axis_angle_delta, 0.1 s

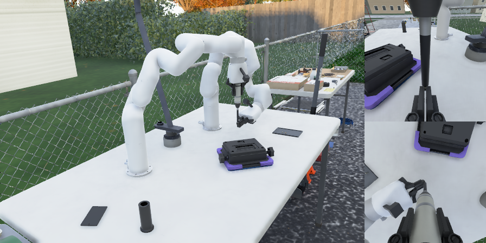R 302 215 290, 0 -1 -100, -57 -82 1, 34. L 308 238 100, -18 -95 -28, -98 18 0, 2. Camera 1039 -1213 677, -59 74 -32, 80 60 -7

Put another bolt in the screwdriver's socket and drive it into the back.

right position: 0.0 0.0 0.1; rotation: 0.00 0.00 -1.00 17.9; gripper: 0.0
left position: 0.0 0.0 0.1; rotation: -0.98 0.17 -0.07 0.2; gripper: 0.0
